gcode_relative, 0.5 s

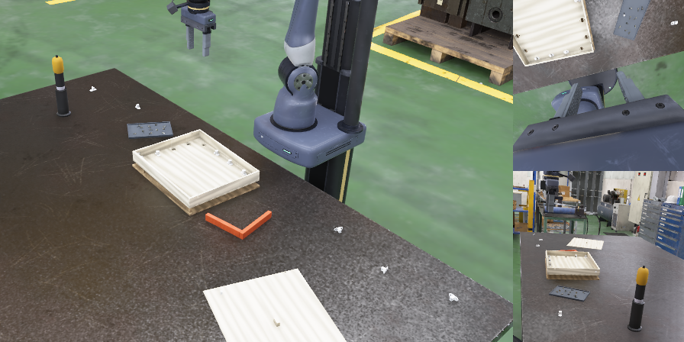R 351 -163 330, 0 0 -100, 3 -100 0, 63. Base. Camera 1510 1275 1062, -60 -59 -54, -73 68 5

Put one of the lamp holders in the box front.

G91 G1 X5.9 Y92.2 Z-58.2 A0.2 B-0.2 C5.4 S59.6
